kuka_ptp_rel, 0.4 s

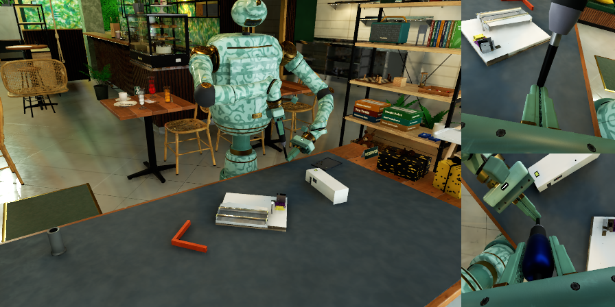R joints 73 28 -86 117 100 -92 53, 348 -14 1035, 0 29 -96, 89 -43 -12, 35. L joints 34 41 -73 95 112 -40 117, 350 45 884, 1 -84 -55, -100 -1 0, 1. Torso joints 442. Base. Camera 1427 -906 1505, -79 47 -39, 51 86 0

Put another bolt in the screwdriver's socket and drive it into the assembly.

R: PTP_REL {A1 1.18, A2 0.05, A3 -0.99, A4 0.32, A5 0.00, A6 0.99, A7 28.30}
R: GRIP(24.3)
L: PTP_REL {A1 -0.01, A2 0.42, A3 -0.15, A4 0.77, A5 -0.49, A6 0.32, A7 0.47}
L: GRIP(0.0)
SET_torso({t1 -1.7})
